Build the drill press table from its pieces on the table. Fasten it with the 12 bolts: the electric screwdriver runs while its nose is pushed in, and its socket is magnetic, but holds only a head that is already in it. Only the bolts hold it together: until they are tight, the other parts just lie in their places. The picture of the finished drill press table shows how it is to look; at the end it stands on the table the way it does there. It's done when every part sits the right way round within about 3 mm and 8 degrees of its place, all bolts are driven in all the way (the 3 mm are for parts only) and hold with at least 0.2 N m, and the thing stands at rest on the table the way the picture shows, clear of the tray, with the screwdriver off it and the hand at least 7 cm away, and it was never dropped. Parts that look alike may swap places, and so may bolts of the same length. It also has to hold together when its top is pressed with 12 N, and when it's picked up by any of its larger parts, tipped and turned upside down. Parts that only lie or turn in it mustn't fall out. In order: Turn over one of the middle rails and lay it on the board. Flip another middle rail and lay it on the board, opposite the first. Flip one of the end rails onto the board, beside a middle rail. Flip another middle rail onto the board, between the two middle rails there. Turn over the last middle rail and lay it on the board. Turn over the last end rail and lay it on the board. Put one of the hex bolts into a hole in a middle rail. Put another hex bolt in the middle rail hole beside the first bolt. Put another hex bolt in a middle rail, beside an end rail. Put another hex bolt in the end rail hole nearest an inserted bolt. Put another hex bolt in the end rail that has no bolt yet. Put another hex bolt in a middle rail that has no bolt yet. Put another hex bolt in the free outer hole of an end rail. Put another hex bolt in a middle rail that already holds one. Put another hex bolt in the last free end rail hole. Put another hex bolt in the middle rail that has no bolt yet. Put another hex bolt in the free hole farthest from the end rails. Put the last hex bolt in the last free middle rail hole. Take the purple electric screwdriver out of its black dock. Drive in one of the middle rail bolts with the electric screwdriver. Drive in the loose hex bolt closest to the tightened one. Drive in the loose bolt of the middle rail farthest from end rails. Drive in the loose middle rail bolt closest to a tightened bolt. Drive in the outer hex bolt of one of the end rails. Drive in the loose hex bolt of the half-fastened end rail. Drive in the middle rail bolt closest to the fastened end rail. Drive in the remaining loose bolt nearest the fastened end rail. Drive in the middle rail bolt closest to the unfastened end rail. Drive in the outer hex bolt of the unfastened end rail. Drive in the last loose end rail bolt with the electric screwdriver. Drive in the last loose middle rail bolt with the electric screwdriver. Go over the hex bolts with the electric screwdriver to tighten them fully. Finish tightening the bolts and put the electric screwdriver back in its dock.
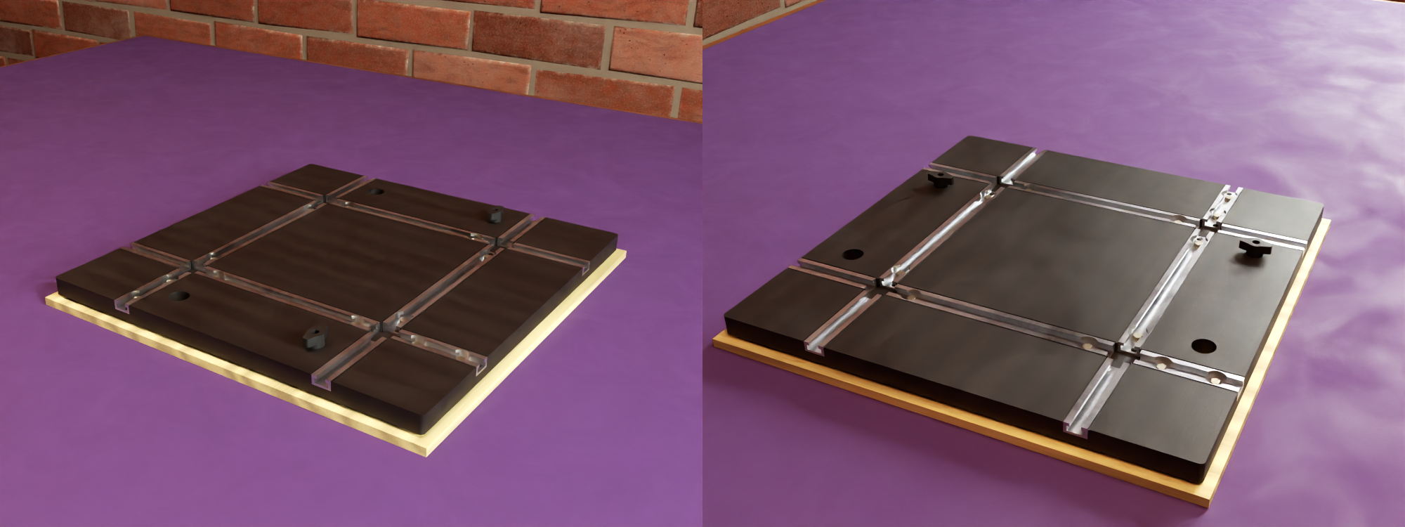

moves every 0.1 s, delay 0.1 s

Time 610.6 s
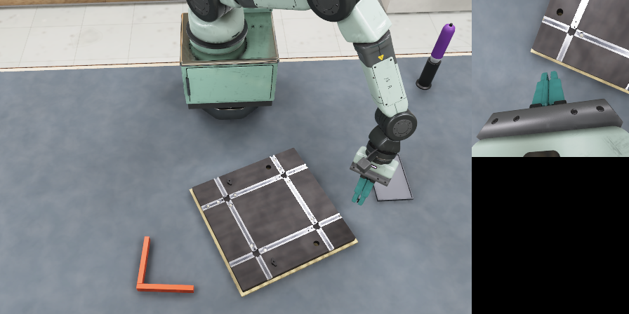C554 R569749400481592467414500551005e543628446

R458502484512493494500
R459503482513493494500
R463505480513493493500
R467507479513493494500
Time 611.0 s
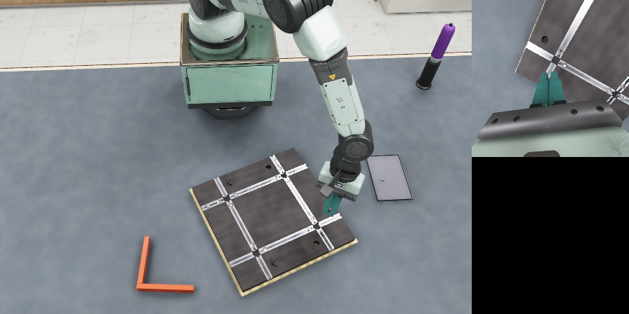C554 R551751392493598484409500541005e519626431

R475509482512494495500
R482511486511495496500
R491511492507496497500
R496511496504498498500
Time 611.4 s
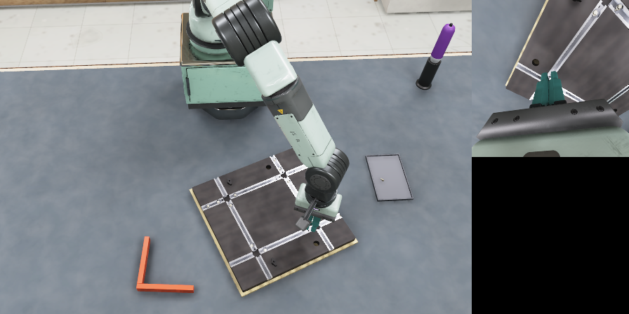C554 R543755386499600499406500534005e501636421

R499509499
hold
hold
hold
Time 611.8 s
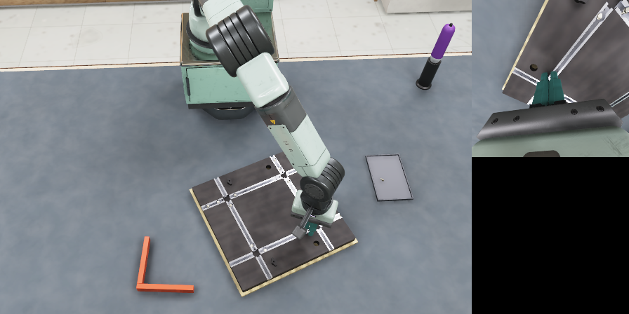C554 R543757386500600500406500533005e500638420

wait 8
R500501500
R500502500
R500502500
R500502499
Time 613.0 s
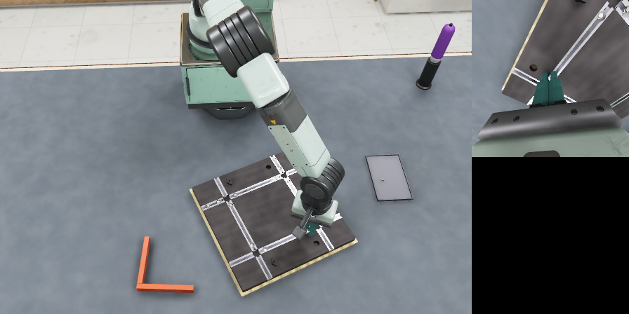C554 R543758386500600500406500533005e500638420

R500503499
R500503500
R500502500
hold
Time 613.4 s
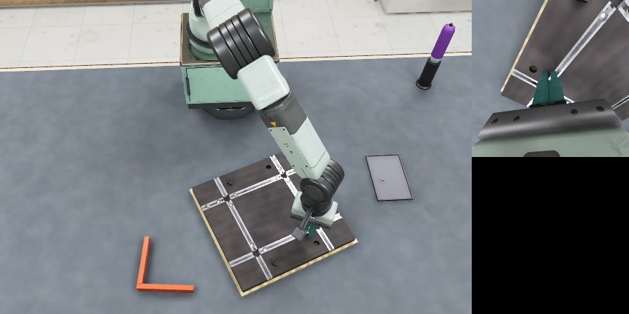C554 R543759386500600500406500533005e501639419

R501501500
R501502500
R500502499
hold
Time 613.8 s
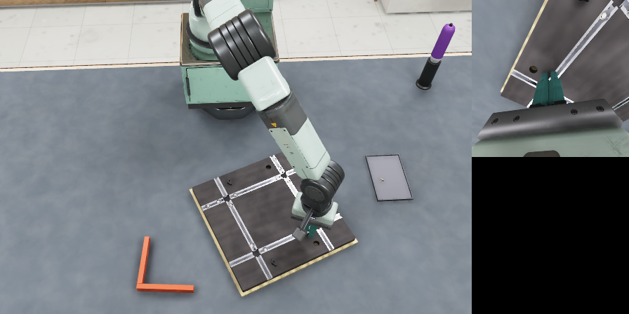C554 R543760385500600500406500533005e501640419

hold
hold
hold
hold
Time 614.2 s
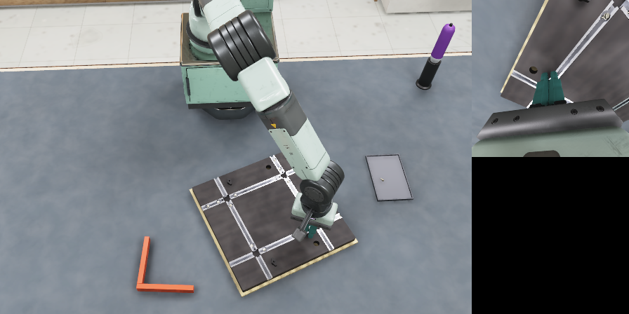C554 R543760385500600500406500533005e501640419

hold
hold
R500500500499500501517
hold
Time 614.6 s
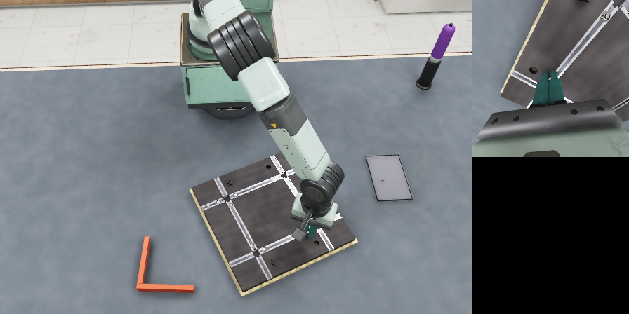C554 R543760385500600500406500533005e501640419

R500500500500500500500
hold
hold
hold
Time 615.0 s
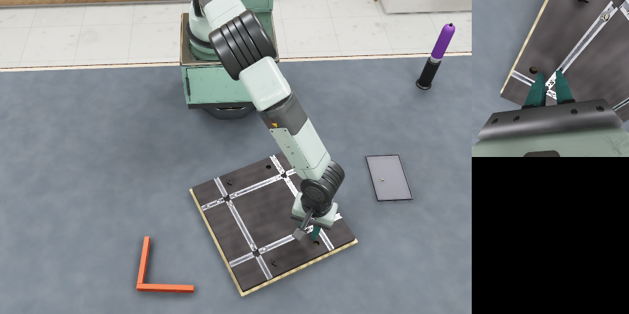C554 R543760385500600500406500533022e501640419

hold
hold
hold
hold
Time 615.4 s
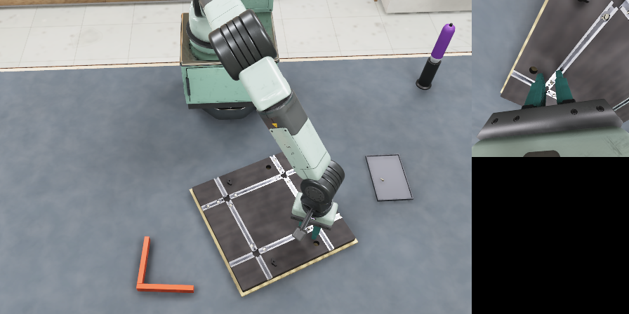C554 R543760385500600500406500533022e501640419

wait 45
R500500500500500500503
R500496500500499500500
R501492501500498500500
R505489507499495500495
